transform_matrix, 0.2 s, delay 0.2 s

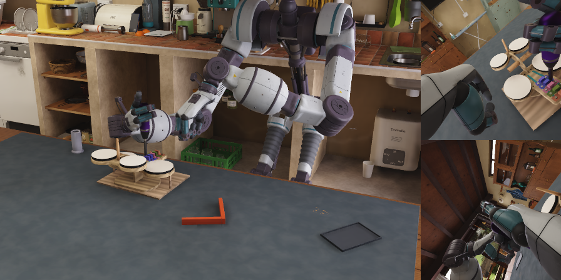R 765 -218 1022, -38 85 36, 93 34 17, 0, tips 89 115 98, 31 47 96, 7 38 77. L 803 -86 935, 0 0 -100, -99 17 0, 0, tips 24 -44 134, 27 -72 135, 9 -54 93. Base. Camera 2140 708 1547, -82 -44 -37, -47 88 0
right matrix: -0.026 0.926 -0.376 0.765 -0.399 0.336 0.853 -0.218 0.917 0.172 0.361 1.022; gripper: 0.000; thumb: 0.089 0.115 0.098; index: 0.031 0.047 0.096; middle: 0.007 0.038 0.077
left matrix: -0.171 -0.985 0.002 0.803 -0.985 0.171 0.001 -0.086 -0.002 -0.002 -1.000 0.935; gripper: 0.000; thumb: 0.024 -0.044 0.134; index: 0.027 -0.072 0.135; middle: 0.009 -0.054 0.093
base: 0.000 0.000 0.000

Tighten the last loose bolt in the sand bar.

right matrix: -0.017 0.930 -0.368 0.767 -0.408 0.329 0.852 -0.222 0.913 0.164 0.373 1.017; thumb: 0.083 0.118 0.099; index: 0.031 0.047 0.090; middle: 0.008 0.042 0.072
left matrix: -0.171 -0.985 0.001 0.804 -0.985 0.171 0.002 -0.086 -0.002 -0.001 -1.000 0.935; thumb: 0.025 -0.044 0.133
base: 0.000 0.000 -0.001
